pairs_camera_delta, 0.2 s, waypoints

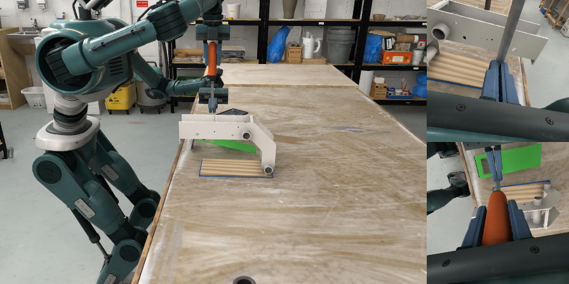R -3 -272 1223, 0 92 38, 100 -1 4, 29. L -3 -119 1298, -4 59 -81, -100 -2 3, 3. Base. Camera 560, 0 -92 -39

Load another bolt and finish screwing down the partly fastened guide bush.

R: position x=+0 y=+0 z=+0 rotation rx=+0.1 ry=+0.0 rz=-0.1 grip=-29 | L: rotation rx=-0.1 ry=+0.0 rz=+0.0 grip=+13 | base forward=+0 left=+0 turn_left=+0.0
